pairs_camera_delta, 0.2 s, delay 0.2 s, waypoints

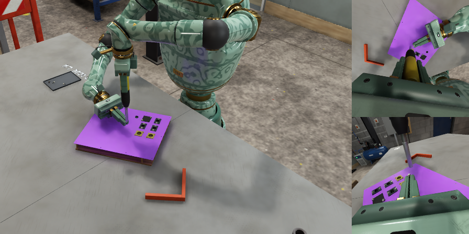R -196 17 1389, 69 61 -40, -70 42 -57, 2. L -176 -108 1259, -3 78 62, -4 -62 78, 30. Base. Camera 972, 4 -78 -63

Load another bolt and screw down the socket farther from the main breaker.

R: position x=+6 y=+4 z=-2 rotation rx=+0.2 ry=+0.1 rz=+0.1 grip=-1 | L: position x=-1 y=-2 z=-1 rotation rx=+0.2 ry=+0.7 rz=+0.4 grip=-10 | base forward=+0 left=+0 turn_left=+0.0
